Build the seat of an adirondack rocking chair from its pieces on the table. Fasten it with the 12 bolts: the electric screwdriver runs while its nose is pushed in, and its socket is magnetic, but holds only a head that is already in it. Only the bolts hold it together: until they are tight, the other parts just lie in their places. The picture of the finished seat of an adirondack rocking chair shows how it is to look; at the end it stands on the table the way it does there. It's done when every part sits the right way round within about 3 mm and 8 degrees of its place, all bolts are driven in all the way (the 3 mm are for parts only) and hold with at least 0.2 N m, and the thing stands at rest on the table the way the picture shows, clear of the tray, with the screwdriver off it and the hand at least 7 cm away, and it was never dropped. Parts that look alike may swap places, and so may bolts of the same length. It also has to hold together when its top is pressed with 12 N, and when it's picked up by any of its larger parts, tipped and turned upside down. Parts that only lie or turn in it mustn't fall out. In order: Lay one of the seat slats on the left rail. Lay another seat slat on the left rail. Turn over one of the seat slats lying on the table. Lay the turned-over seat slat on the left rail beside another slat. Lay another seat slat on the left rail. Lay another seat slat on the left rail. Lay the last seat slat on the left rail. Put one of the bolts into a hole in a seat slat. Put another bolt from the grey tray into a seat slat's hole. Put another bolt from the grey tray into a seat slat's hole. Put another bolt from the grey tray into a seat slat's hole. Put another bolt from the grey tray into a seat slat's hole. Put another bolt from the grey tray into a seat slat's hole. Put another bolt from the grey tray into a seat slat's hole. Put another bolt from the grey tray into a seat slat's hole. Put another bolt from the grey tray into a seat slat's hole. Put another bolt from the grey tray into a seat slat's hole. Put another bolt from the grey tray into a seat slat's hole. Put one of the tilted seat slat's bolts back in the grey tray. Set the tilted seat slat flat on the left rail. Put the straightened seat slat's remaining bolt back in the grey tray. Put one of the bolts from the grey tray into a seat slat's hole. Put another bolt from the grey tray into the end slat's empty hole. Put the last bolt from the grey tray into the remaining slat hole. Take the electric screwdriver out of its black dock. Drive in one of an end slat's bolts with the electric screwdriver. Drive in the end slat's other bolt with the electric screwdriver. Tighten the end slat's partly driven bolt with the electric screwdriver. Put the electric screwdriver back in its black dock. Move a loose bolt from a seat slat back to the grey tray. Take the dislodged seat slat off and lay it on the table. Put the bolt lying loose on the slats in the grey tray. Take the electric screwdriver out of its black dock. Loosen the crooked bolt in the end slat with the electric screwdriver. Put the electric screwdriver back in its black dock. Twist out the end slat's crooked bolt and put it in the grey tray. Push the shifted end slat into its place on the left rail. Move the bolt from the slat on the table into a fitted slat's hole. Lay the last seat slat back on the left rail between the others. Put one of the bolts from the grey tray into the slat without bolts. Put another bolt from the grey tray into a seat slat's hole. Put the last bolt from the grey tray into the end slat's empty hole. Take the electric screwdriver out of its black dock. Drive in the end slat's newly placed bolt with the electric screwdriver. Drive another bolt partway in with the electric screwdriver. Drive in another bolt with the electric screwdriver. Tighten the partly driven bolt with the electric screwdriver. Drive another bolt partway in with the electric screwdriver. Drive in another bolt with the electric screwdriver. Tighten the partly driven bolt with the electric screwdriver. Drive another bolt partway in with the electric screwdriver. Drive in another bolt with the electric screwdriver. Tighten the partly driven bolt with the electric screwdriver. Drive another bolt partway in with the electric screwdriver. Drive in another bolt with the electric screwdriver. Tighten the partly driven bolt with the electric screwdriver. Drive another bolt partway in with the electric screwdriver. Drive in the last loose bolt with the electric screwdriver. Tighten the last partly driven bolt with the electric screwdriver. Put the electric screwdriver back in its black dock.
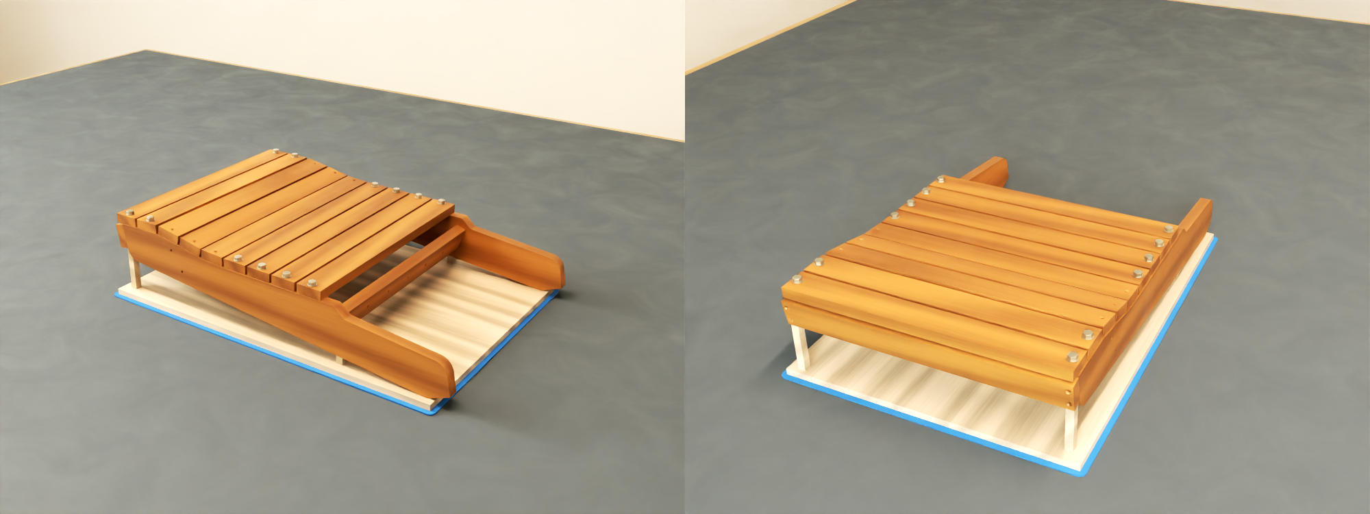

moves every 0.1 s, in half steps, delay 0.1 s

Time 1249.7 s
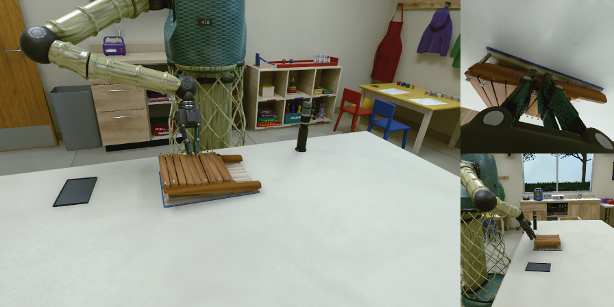C526 R467611488514587452595503532013e345524500

hold
hold
hold
hold
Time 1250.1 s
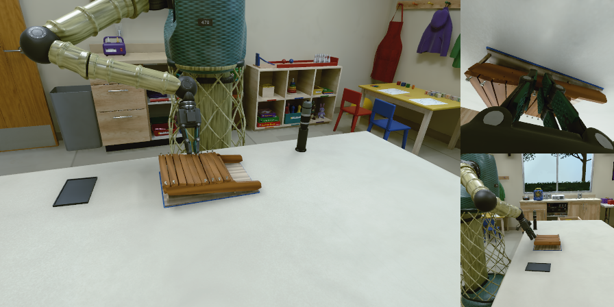C526 R467611488514587452595503532013e345524500

hold
hold
hold
hold
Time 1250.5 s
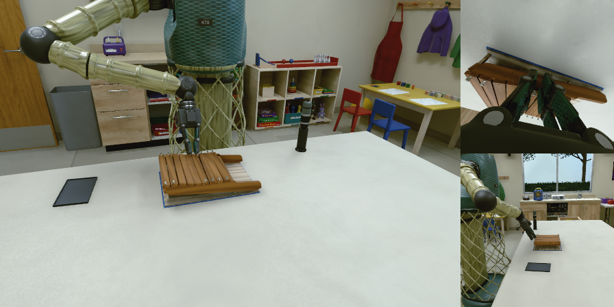C526 R467611488514587452595503532013e345524500

hold
hold
hold
hold
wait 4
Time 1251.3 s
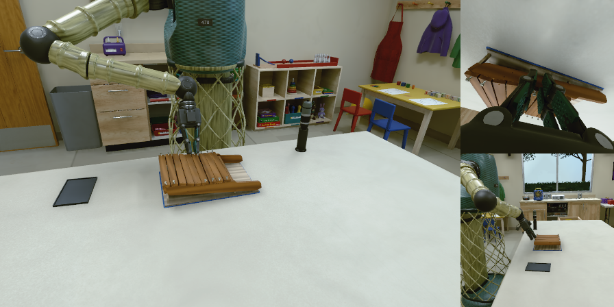C526 R467611488514587452595503532013e345524500

hold
hold
hold
hold
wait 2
